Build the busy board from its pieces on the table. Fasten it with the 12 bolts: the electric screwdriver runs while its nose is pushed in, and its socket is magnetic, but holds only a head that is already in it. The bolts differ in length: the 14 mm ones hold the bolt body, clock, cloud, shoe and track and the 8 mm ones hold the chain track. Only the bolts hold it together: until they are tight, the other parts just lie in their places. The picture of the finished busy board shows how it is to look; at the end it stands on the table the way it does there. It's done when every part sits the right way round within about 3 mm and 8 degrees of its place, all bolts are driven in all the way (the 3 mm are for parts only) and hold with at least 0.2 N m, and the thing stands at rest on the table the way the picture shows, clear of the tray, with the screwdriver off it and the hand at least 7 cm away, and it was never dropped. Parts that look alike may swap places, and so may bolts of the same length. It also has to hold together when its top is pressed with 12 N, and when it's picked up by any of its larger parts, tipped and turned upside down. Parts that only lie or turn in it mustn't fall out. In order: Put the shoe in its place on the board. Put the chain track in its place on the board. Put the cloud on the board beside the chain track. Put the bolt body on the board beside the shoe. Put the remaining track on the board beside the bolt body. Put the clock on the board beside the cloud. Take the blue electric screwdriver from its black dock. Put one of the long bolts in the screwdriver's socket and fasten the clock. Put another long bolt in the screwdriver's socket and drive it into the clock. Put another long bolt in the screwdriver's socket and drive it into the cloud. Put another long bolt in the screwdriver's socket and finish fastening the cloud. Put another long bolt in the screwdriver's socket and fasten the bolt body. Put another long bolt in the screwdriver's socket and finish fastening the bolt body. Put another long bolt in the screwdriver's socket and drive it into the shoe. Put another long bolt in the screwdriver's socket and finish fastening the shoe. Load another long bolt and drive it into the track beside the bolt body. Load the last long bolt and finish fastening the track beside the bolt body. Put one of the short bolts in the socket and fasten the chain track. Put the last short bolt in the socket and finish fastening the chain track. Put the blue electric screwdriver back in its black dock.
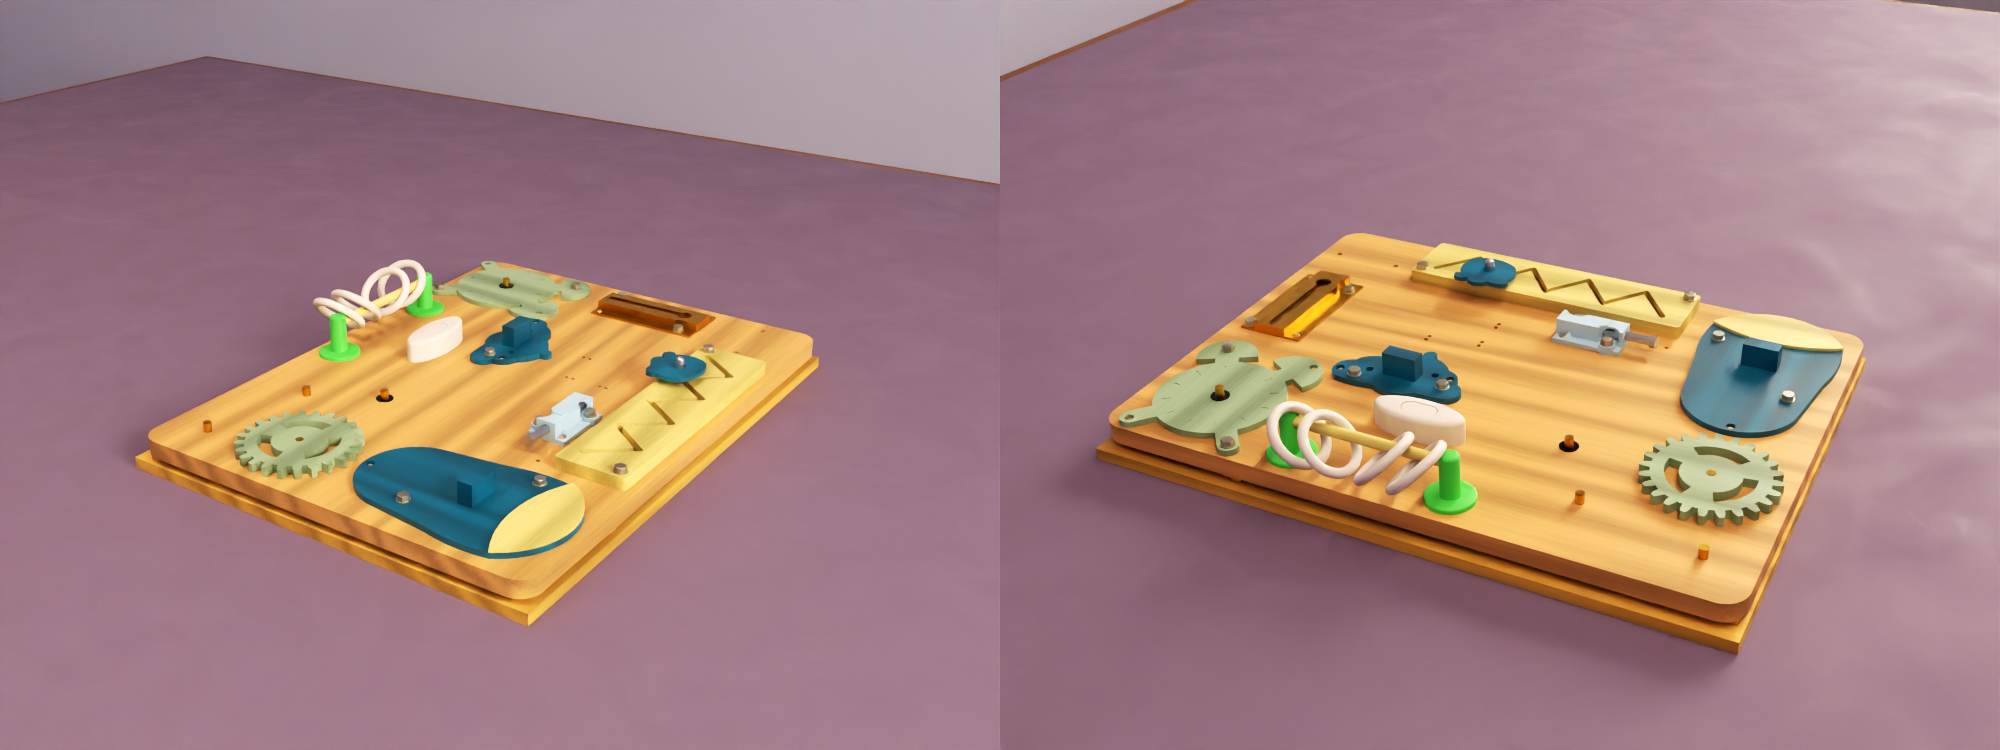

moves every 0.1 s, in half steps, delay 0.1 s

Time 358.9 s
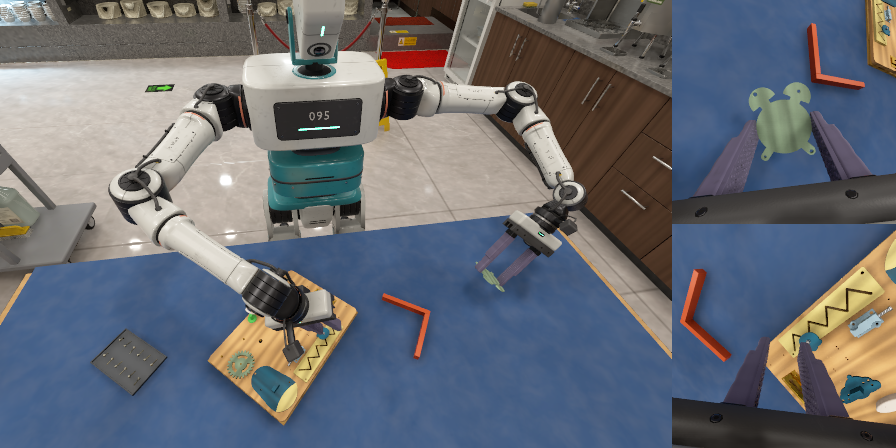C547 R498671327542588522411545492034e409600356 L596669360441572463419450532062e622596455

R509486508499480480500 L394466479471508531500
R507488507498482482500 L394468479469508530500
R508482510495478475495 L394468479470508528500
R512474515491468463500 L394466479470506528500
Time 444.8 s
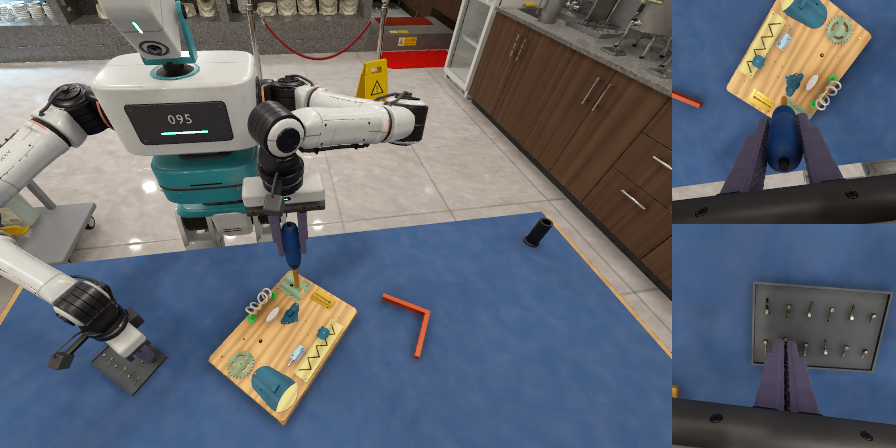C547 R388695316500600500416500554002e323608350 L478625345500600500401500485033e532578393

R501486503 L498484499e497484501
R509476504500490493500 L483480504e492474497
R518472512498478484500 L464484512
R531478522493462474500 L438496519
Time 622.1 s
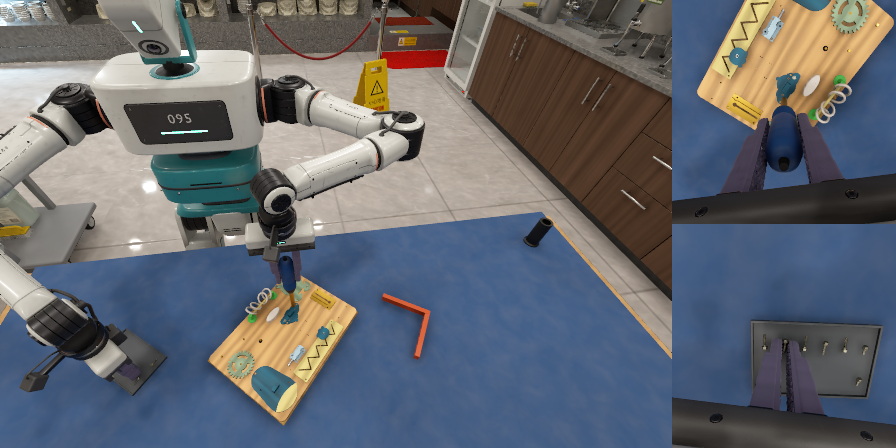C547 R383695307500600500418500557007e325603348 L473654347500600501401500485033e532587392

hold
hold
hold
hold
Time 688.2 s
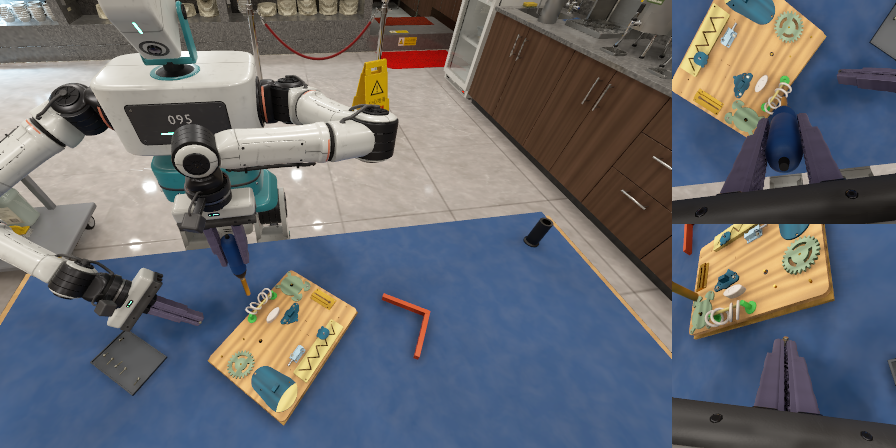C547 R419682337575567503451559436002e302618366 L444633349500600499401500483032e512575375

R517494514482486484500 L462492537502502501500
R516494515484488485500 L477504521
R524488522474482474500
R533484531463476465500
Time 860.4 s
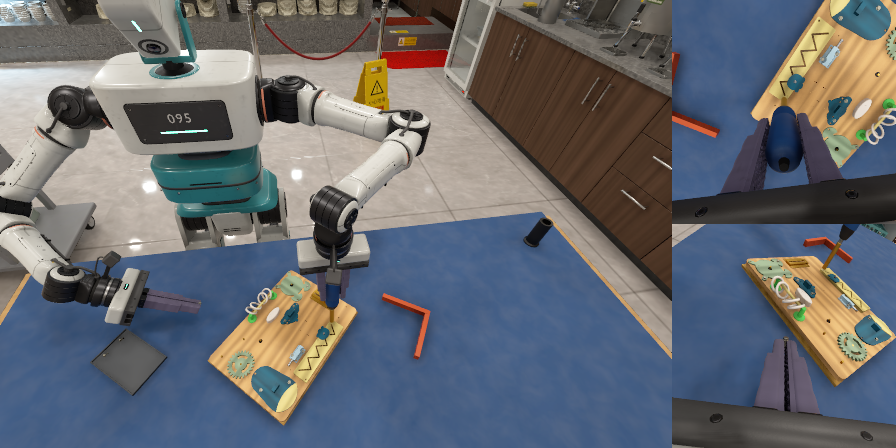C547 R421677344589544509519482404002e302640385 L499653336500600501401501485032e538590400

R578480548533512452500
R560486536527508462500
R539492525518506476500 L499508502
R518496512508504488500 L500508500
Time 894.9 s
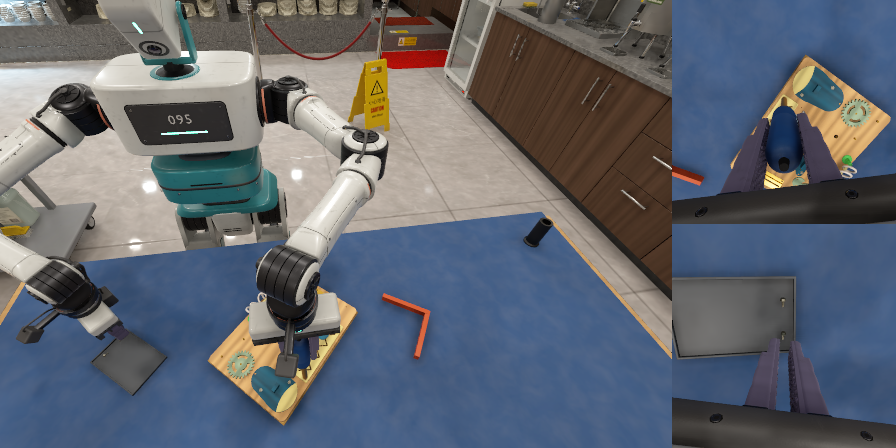C547 R368690328489599509422486561012e310612357 L484649302500600500401500484032e512587373

R496516495500498500500 L500504500
R498512499 L500502500
R500508500 L500502500
R500506500 L500502500
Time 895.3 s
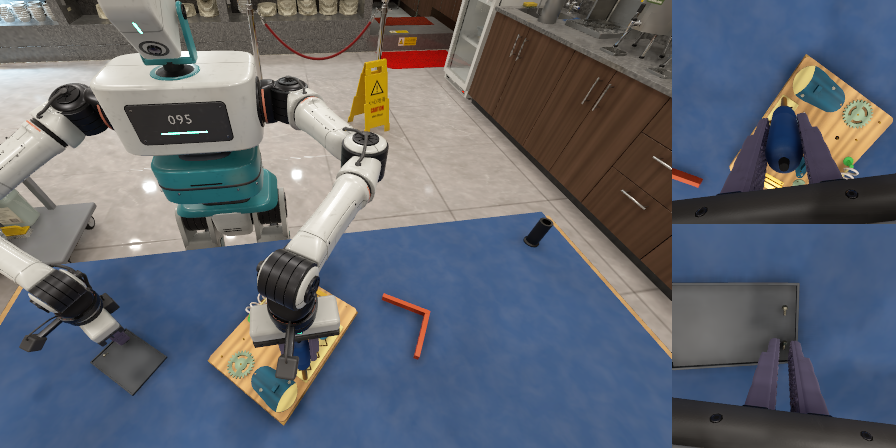C547 R367693327489599509421486559012e310613357 L484651302500600500401500484032e512587373

R500504500500500500488 L500502500
L500502500
hold
hold
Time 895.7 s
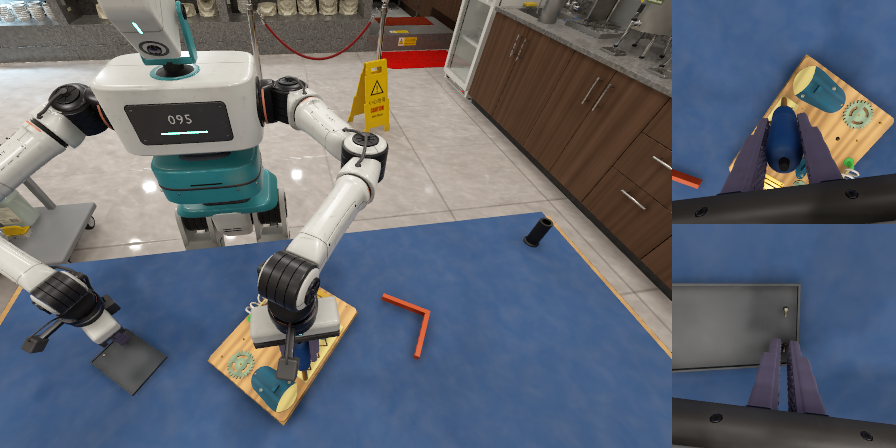C547 R367694327489599509421486559006e311613357 L484651302500600500401500484032e512588372

L499498502
hold
hold
hold
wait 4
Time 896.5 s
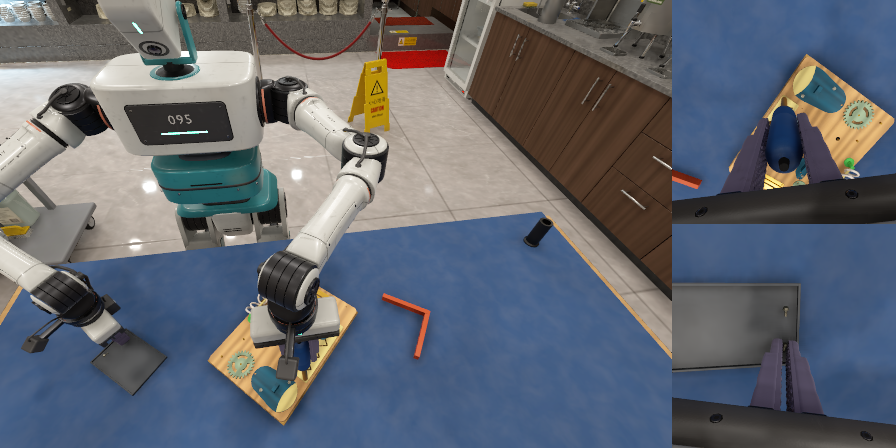C547 R367694327489599509421486559006e311613357 L484652302500600500401500484032e512588373

L500498500
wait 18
L500502500
R499498497498498499500 L500506500
R502498494494492494500 L499508502
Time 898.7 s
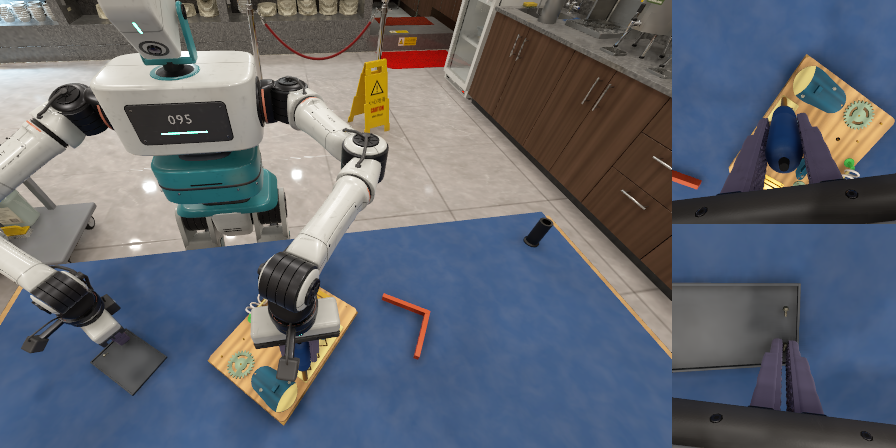C547 R367694327489599508420486559006e310613358 L484652302500600500401500484032e512588373

R501498491493486488500 L499508502
R501500491491482485500 L500512500
R500500493491484485500 L500512500
R500502496494490491500 L500510500
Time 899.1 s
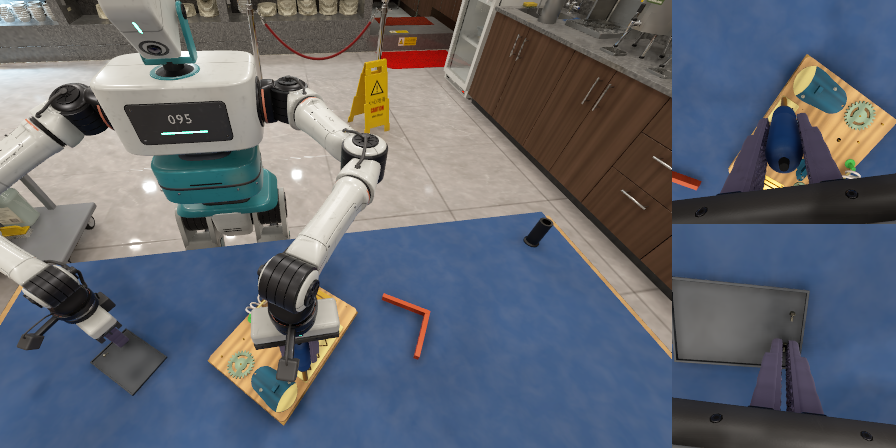C547 R367693325499600501413498550006e305612361 L484653302500600500401500484032e512588372

R501504498498496496514
R500502500500500500505
hold
hold
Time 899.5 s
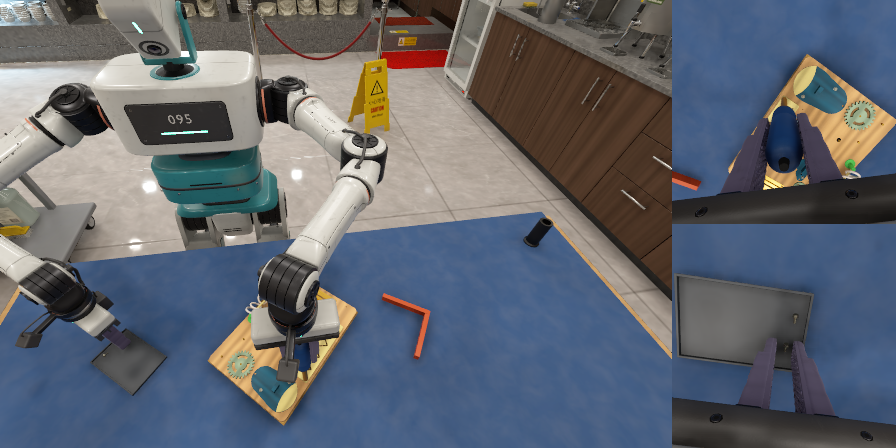C547 R367694325500600500413500549011e304612362 L484653302500600500401500484032e512588372

hold
hold
R503500502
R508502510 L500510500
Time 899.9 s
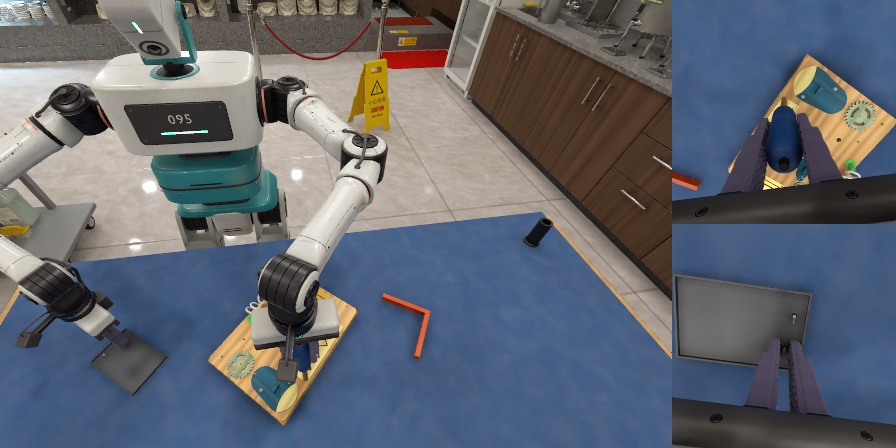C547 R367694325500600500413500549011e304612362 L484653302500600500401500484032e511588372

R509502515
R505502510
R501504503
R500504500
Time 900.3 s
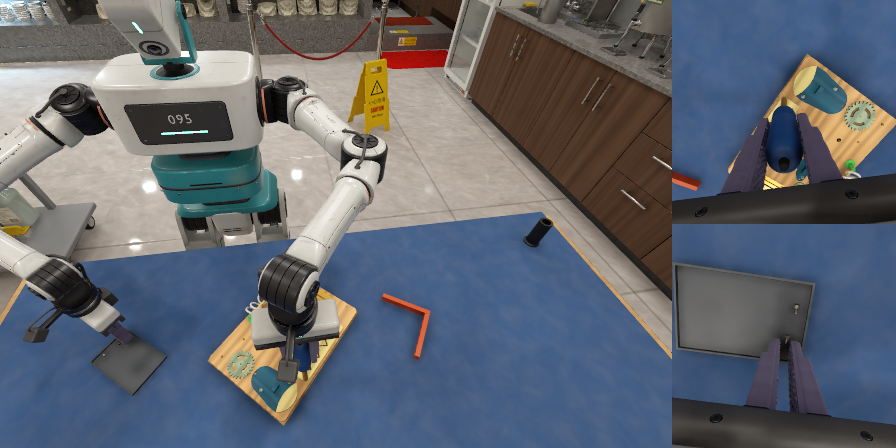C547 R369694327500600500413500549011e304613362 L484653302500600500401500484032e511589372

hold
R500500500500500500496
hold
L500510500
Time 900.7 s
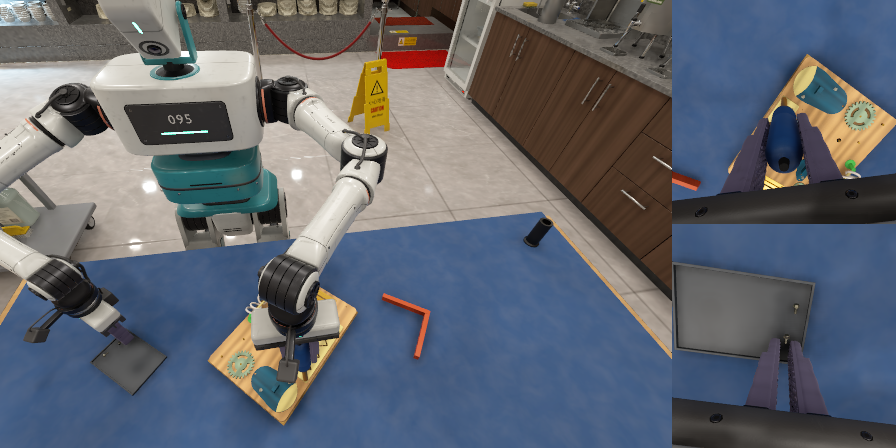C547 R369694328500600500413500549011e304613362 L484653302500600500401500484032e511589372

hold
hold
hold
R499500497
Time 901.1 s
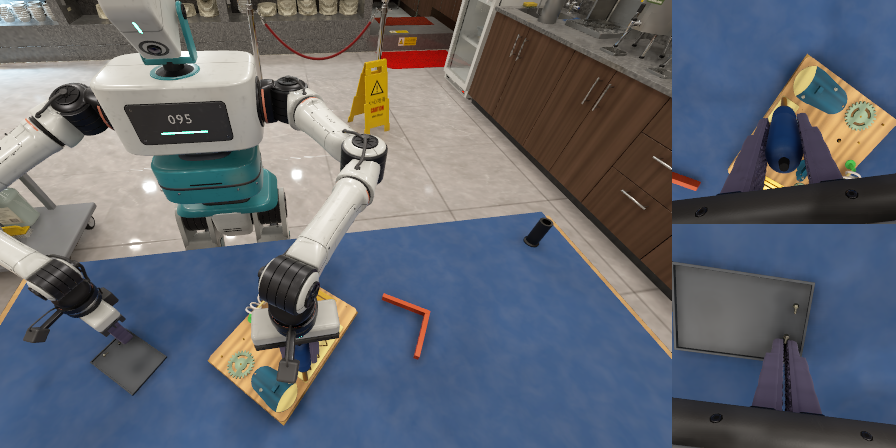C547 R369694328500600500413500549004e304613362 L484653302500600500401500484032e511589372

R499500494
R499500494
R499500494
R497500493
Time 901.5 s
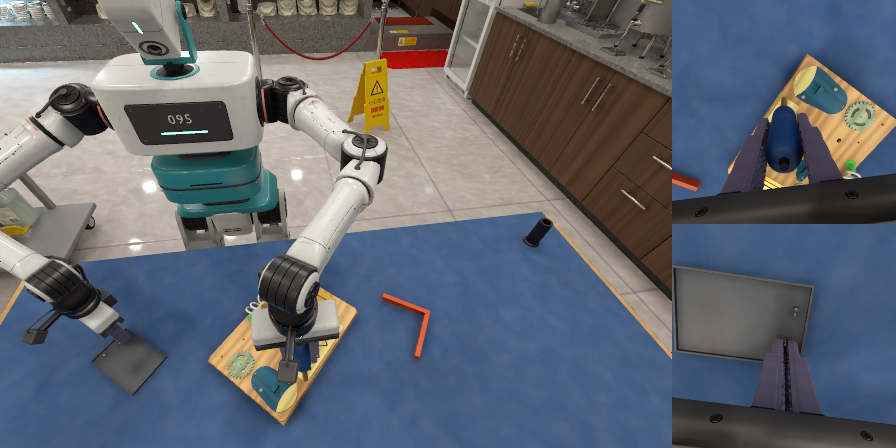C547 R368694327500600500413500549004e304613362 L484654302500600500401500484032e511589372

L500508500
hold
R499500497500500500495
L500508500
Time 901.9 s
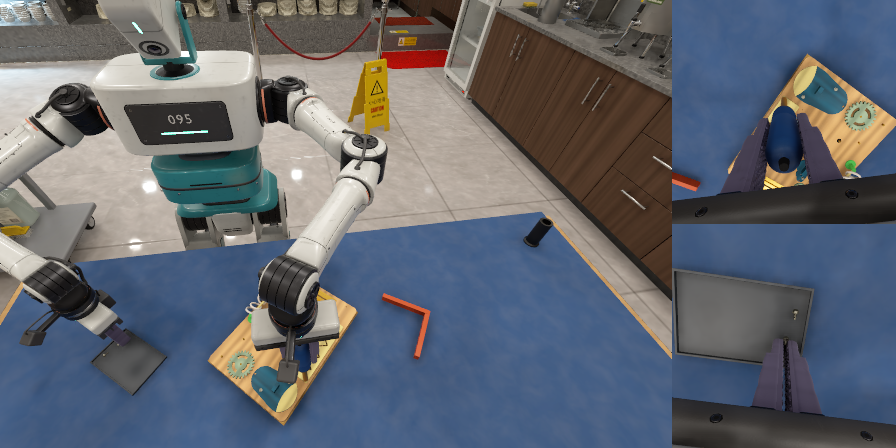C547 R368694326500600500413500549004e304613362 L484654302500600500401500484032e511589372

R500502500
hold
L500508500
hold
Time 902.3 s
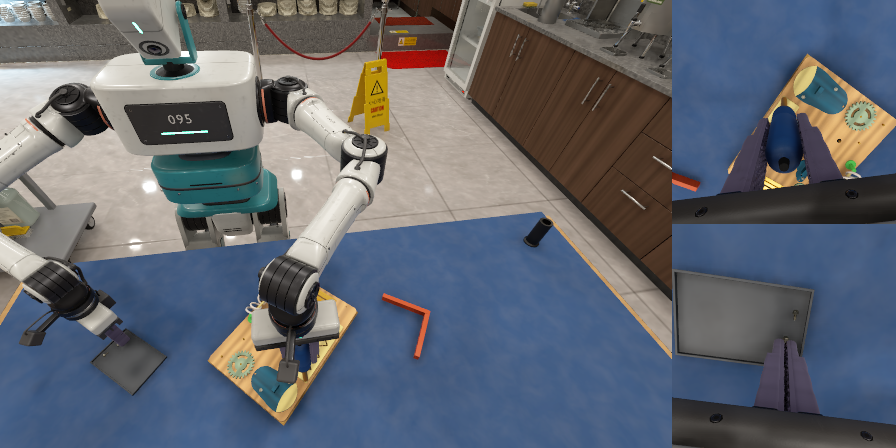C547 R368694326500600500413500549002e304613362 L484654302500600500401500484032e511589372

L500508500
hold
L500508500
hold
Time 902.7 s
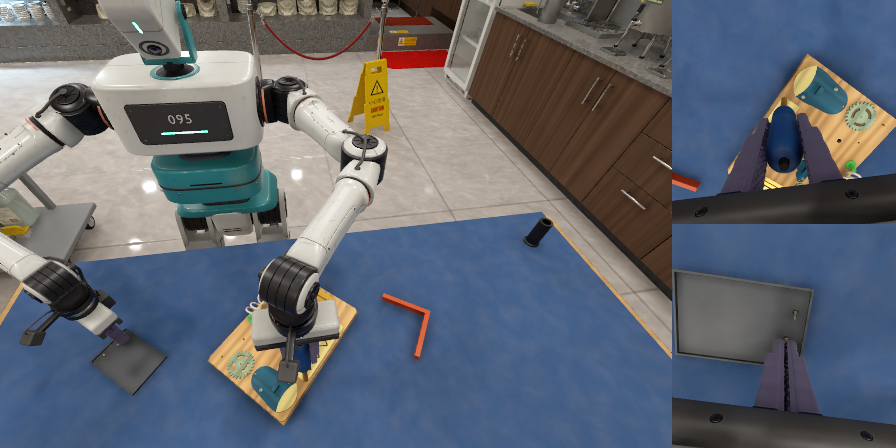C547 R368694326500600500413500549002e304613362 L484654302500600500401500483032e512589372

L500508500
hold
L500510500
hold
hold
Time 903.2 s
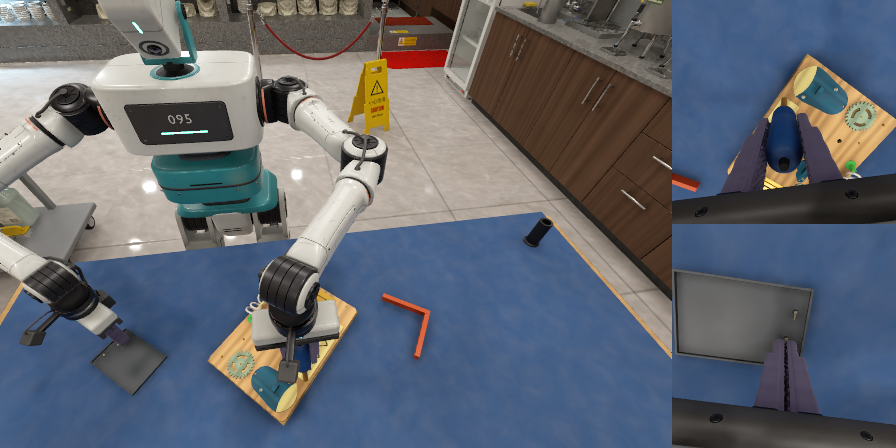C547 R368694326500600500413500549002e304613362 L484654302500600500401500484032e512589372

hold
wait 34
R501498498 L500506500500498500500
R501490498 L500502500500490500500
R506480502499496497500 L500496500500486500500
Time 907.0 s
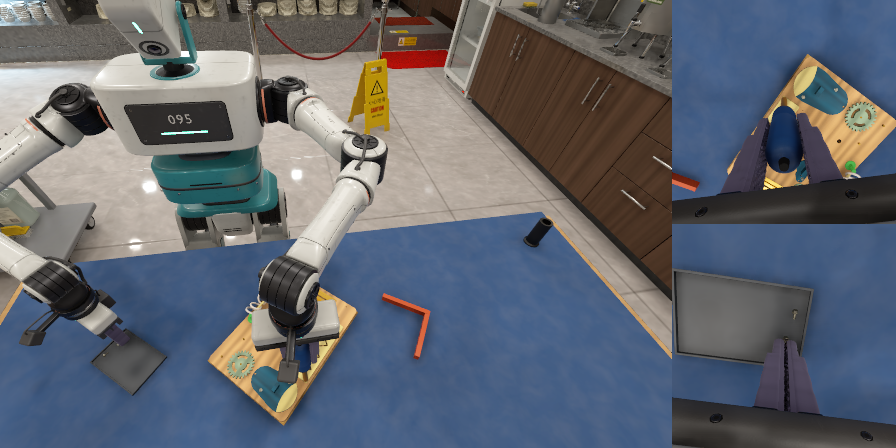C547 R368693326500600500413500549002e304613362 L484654302500600500402500481032e512589372

R517474506499484490500 L500492500
R535476513497470479500 L500488500
R554482520495454468500 L500478500
R568486527492444461500 L494470506
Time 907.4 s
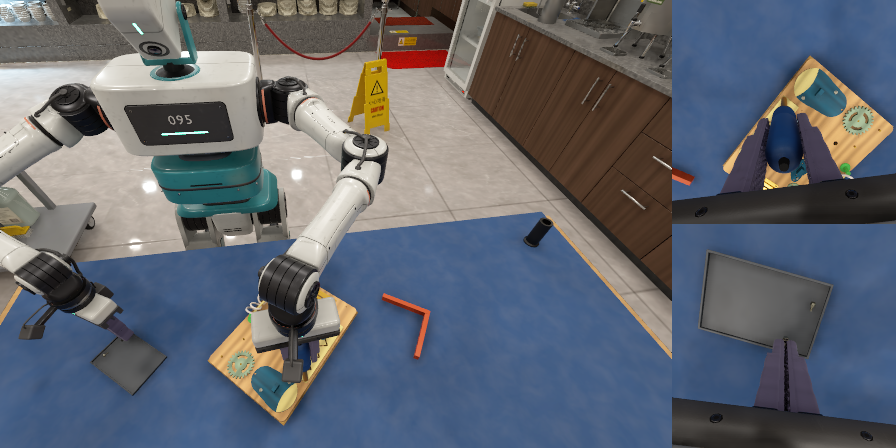C547 R375689329515599499405514528002e300611365 L485651302500600500403500478032e512588373

R571488529488440459500 L484470518
R570488528486442460500e481504521 L471468534
R563488524483450463500 L452470552502502501500
R551492521483460470500 L438474567502504501500
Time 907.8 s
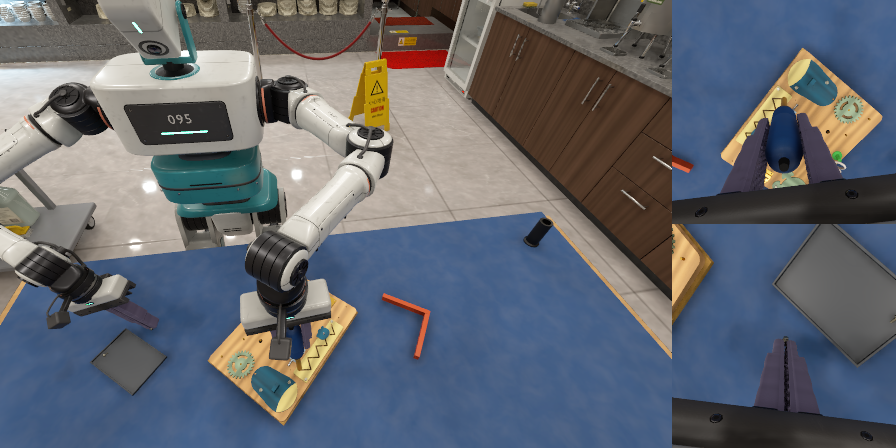C547 R391686334542591501411542484002e297613369 L478645309500600500402500478032e515585375

R532494513487474480500 L433476574
R524494511491482485500 L433474574502502501500
R529494514488478482500 L433474574502504501500
R541490517480470475500 L435474572
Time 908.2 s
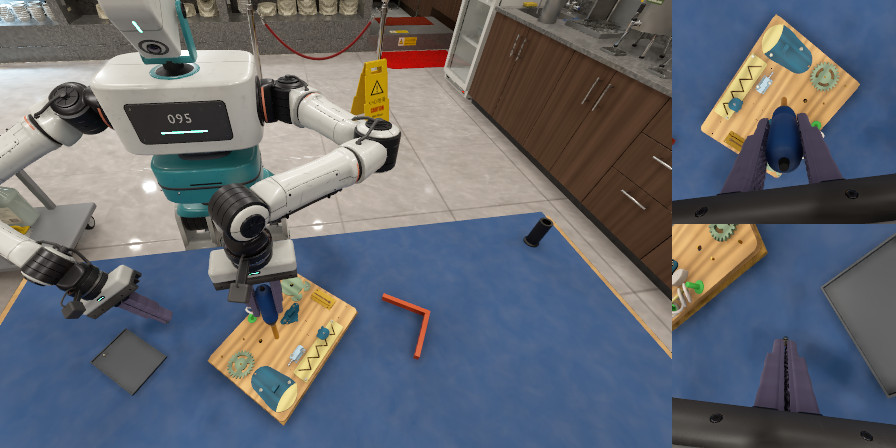C547 R398685337555584502423552464002e295615371 L463640325500600500402500481032e517583377

R555488521472462465500 L435474572502502501500
R559486524467460462500 L433474574502504501500
R549488520470468469500 L435476572
R537490517477478476500 L434476569
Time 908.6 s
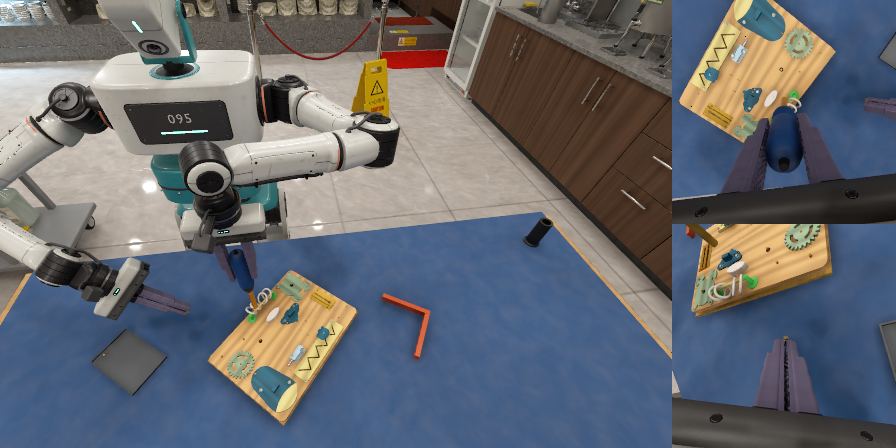C547 R410682342573568503450556434002e295620374 L449635341500600500402500483032e515579376

R526494512485484483500 L434476569502502501500e469474485
R525494509484486485500 L442482565502504501500
R536488514475480477500 L461494546
R551486521463474469500 L478504526
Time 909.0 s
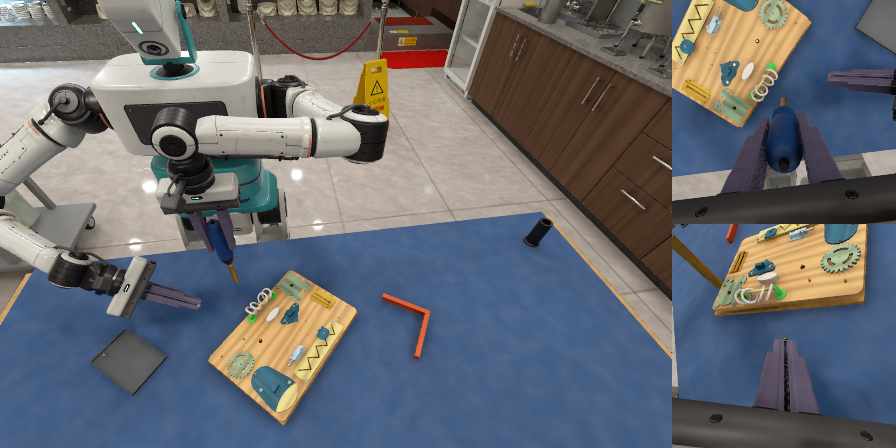C547 R416680345582557504468551420002e296624376 L437631354500600500401500484032e509575373

R559484526454474461500 L491504511
R564480530449474458500
R563480528444476457500
R558482525449480460500
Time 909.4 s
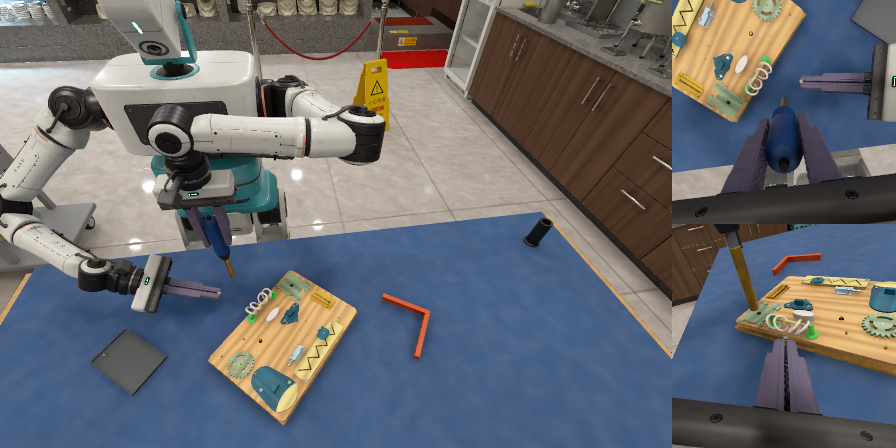C547 R430675351595532505498522403002e302639384 L436632356500600501401500484032e508576372

R544486521461486468500
R529490514474492481500
R512496508487496491500
hold
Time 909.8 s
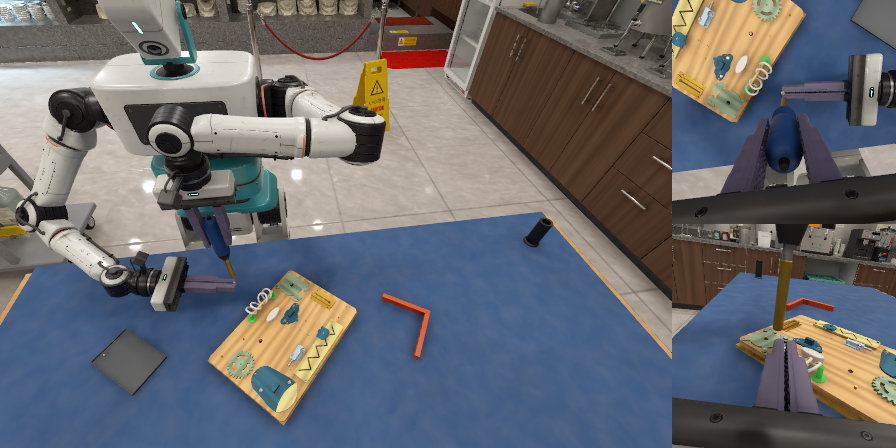C547 R437673354598517507507502400002e309649391 L436632356500600501401500484032e508576372

R500500500500500500500
hold
hold
hold
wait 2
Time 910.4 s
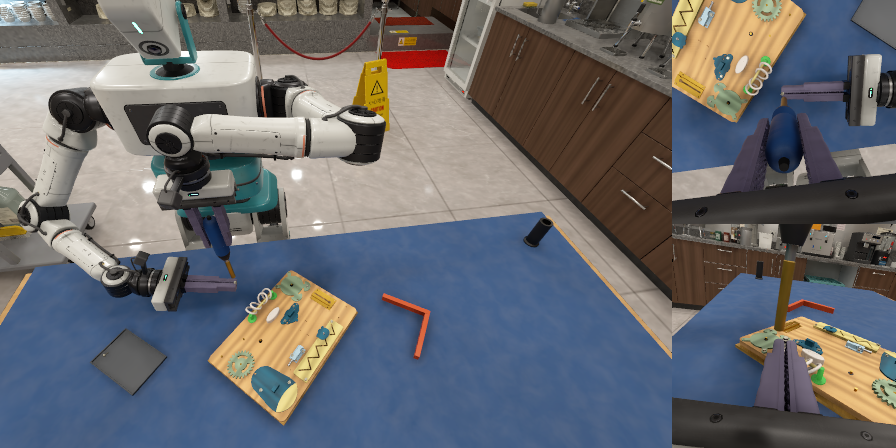C547 R437673354598517507507502400002e309649391 L436632355500600501401500484032e508576372

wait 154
L502500494
L503504488
L505506489
L503506492
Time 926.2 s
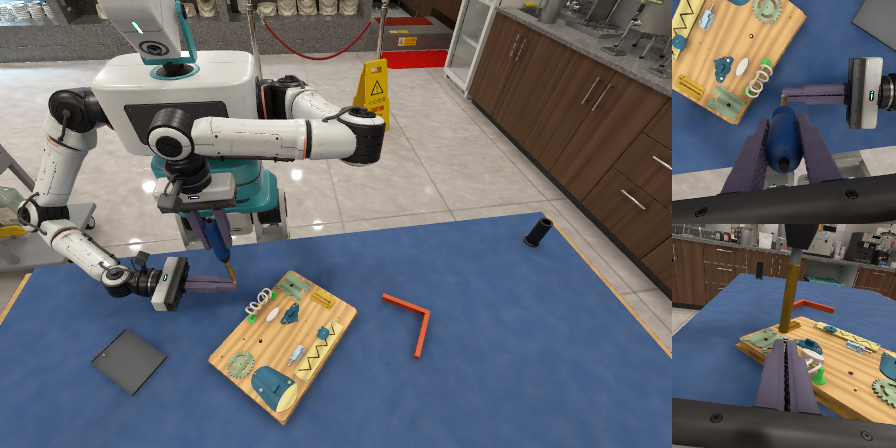C547 R437673354598517507507502400002e309649391 L437633354500600501401500484032e509576372

R500498500 L500504496
L500504500
L500504500
L500504500
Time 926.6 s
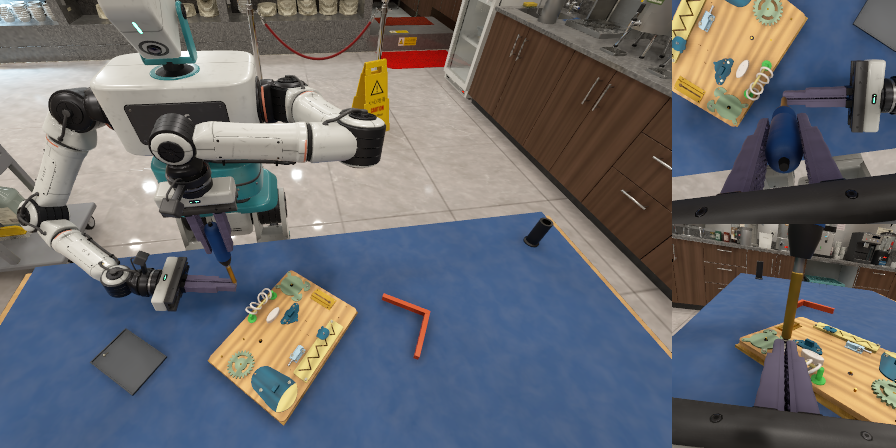C547 R437673354598517507507502400002e309649391 L437635353500600501401500484032e509577372

L500504500
L500506500
L500510500
L500512500
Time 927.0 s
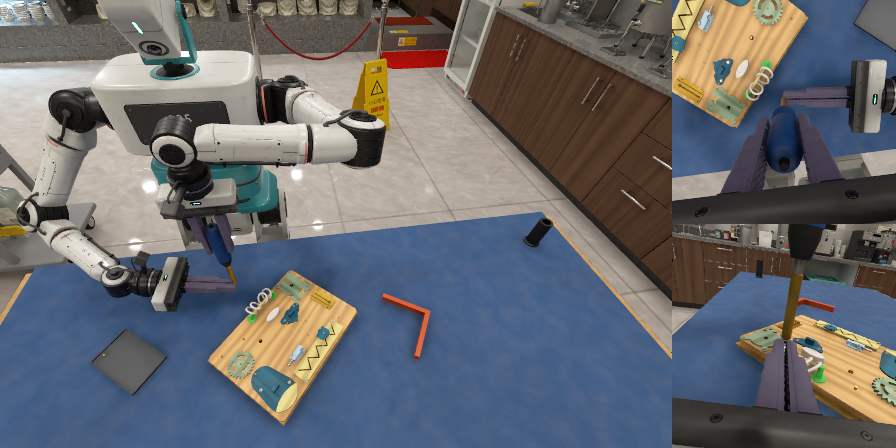C547 R437674354598518507507502400002e309649390 L437636353499600501401500484032e509578372

L500510500
hold
hold
hold
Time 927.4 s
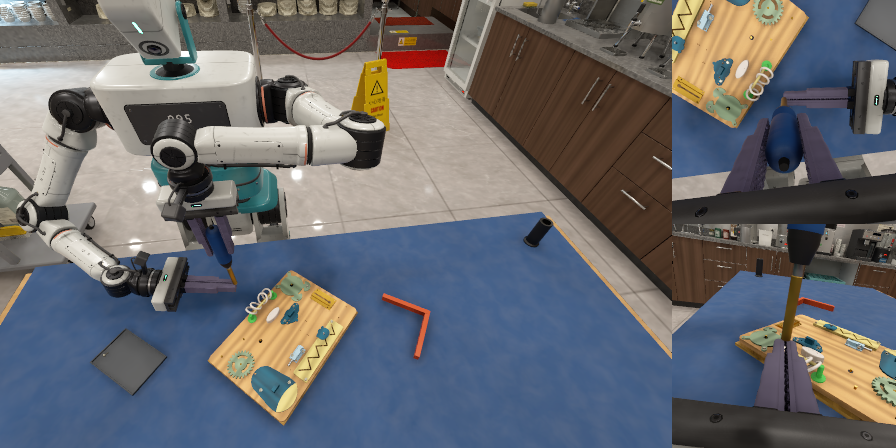C547 R437674354598518507507502400002e309649390 L437636353500600501401500484032e509578372

L500498500
L500492500
L499494502
hold
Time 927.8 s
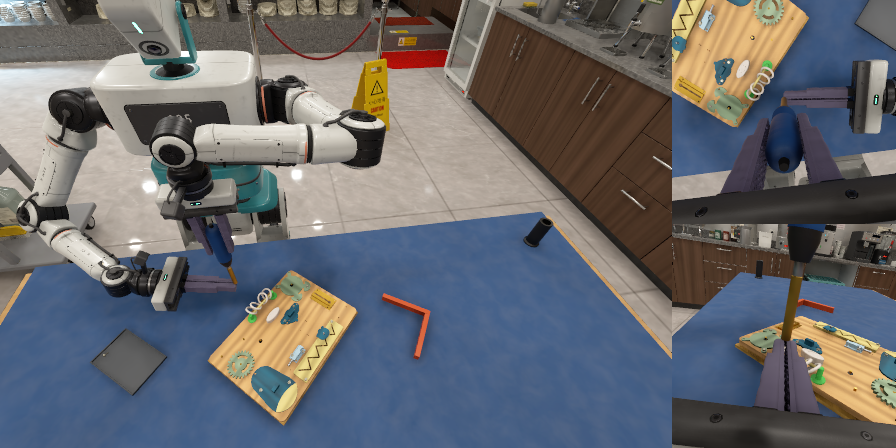C547 R437673354598517507507502400002e309649390 L437635353500600501401500484032e509577372

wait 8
L500500500500500500500
hold
hold
hold
hold
hold
hold
hold
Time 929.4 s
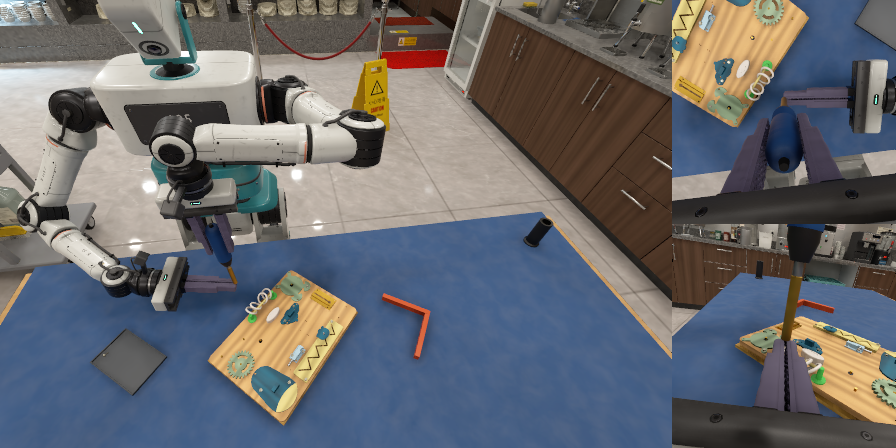C547 R437673354598517507507502400002e309649390 L437635353500600501401500484032e509577372

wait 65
R500500500500500500514
R500500500500500500510
hold
hold
hold
hold
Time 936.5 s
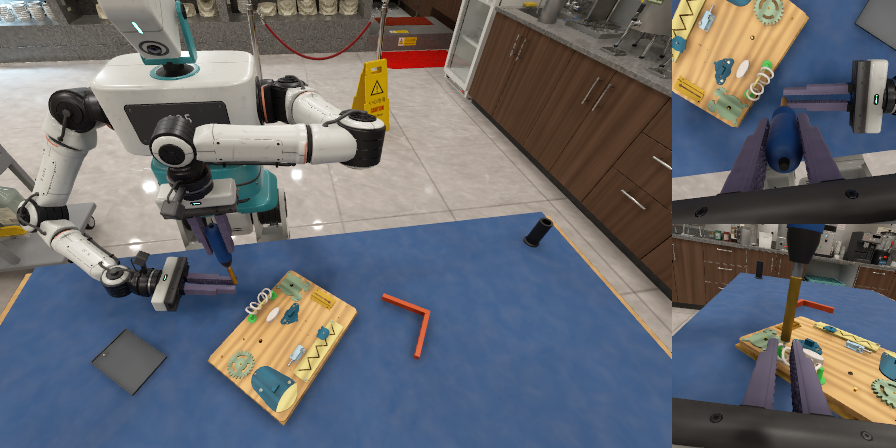C547 R437673354598517507507502400012e309649390 L437635353500600501401500484032e509578372

R497500501 L500494500
R493500500 L500486500
R486498500 L504478500
R474496500 L518474502
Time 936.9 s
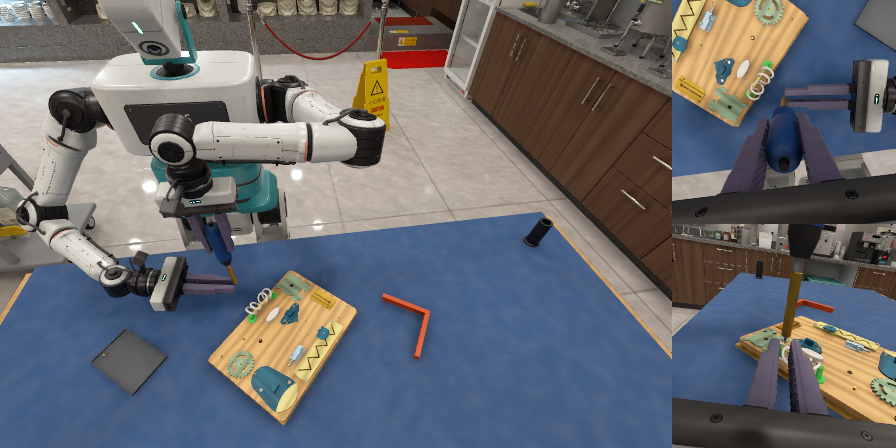C547 R435673354598517507507502400012e308648391 L437633353500600501401500484032e509576372

R469496497503500502500 L539482506
R470502490512504510500 L565502511
R470506483525508521500 L583518511
R459512476539512532500 L590524512
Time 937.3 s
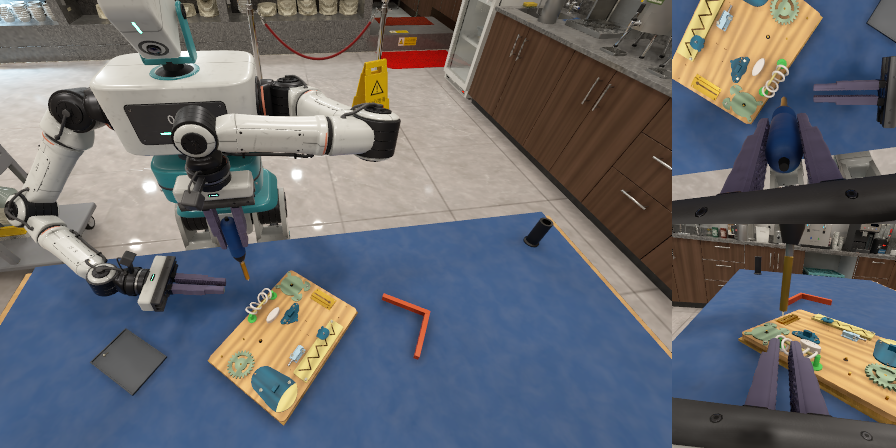C547 R428673352597524506503512401012e302642389 L450633355500600500401500484032e520578380

R447514471548516540500 L590522512
R441516469550520544500 L587522513
R440516468550524544500 L588522514
R440514471547528542500 L590524512
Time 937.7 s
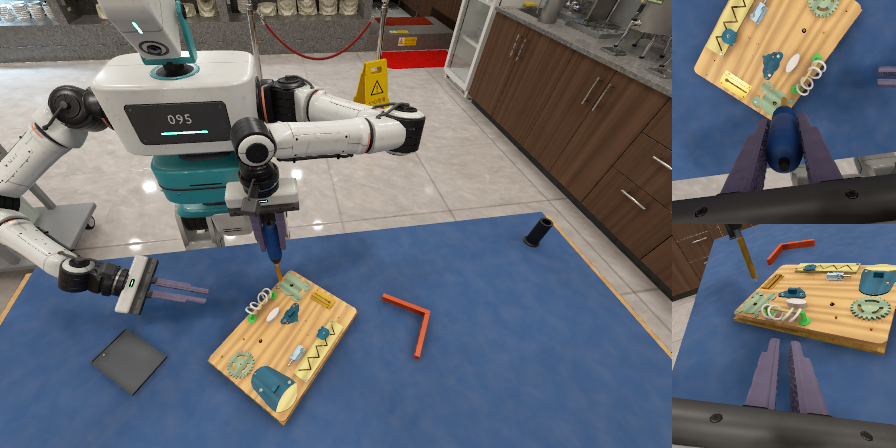C547 R416677345586551507480544413012e295626379 L470639358500600500401500484032e534584395

R448512474540526538500 L586526510
R464508482528518527500 L579534510e534514569
R476506489517514518500e501478484 L563540510
R478504490514514516500 L536540504
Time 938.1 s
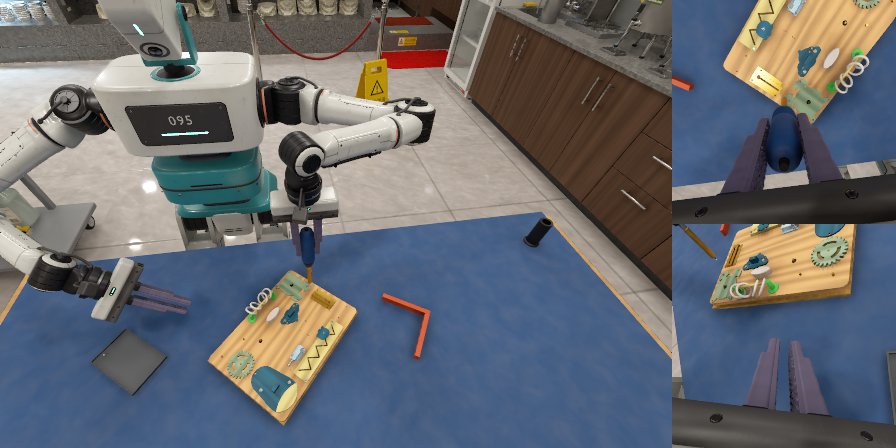C547 R407679341574567507456555429012e294619374 L487646360499600501401500484032e542588411

R471504486518518521500 L512532500
R458510480525526531500 L502516501
R448510474530536538500
R445510471529540540500
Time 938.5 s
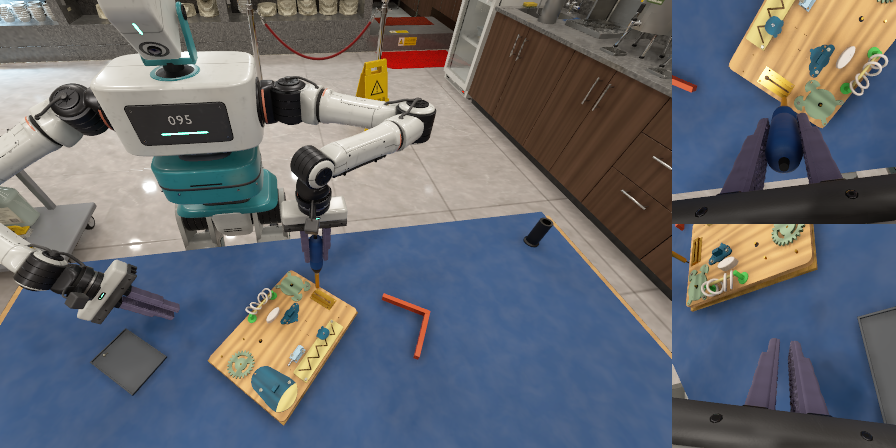C547 R398680337559581507432554450012e295613371 L489651360500600501401500484032e543589412

R450508475522536536500
R465506484514526526500
R476504489508518517500
R476504489508518517500
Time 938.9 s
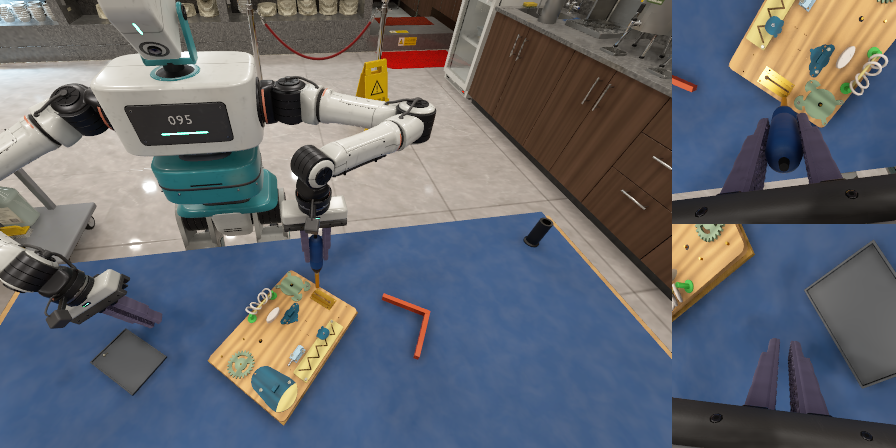C547 R390682332543590507414543473012e297611367 L489651360500600501401500484032e543589412

R468504484509524523500
R453506477511538531500
R440508471513548539500
R435506468510554544500
